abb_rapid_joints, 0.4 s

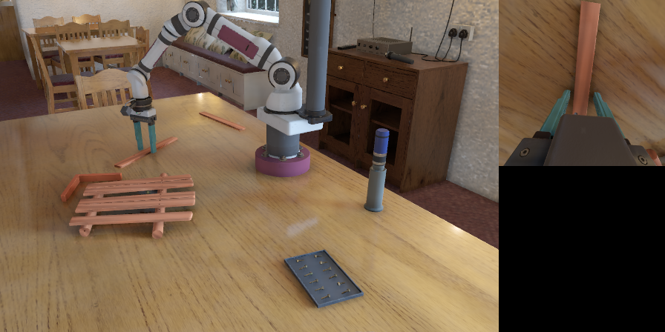R joints 43 53 85 -13 49 90, 338 -320 18, 0 0 -100, -55 84 0, 46. Camera 664 1038 550, -43 -81 -41, -88 47 -1
MoveAbsJ [43.5,52.6,85.3,-12.7,49.1,90.4], vmax, fine, tool0;
g_MoveTo 46.0;

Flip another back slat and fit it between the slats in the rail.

MoveAbsJ [43.5,52.8,85.4,-12.6,48.7,91.0], vmax, fine, tool0;
g_MoveTo 6.0;
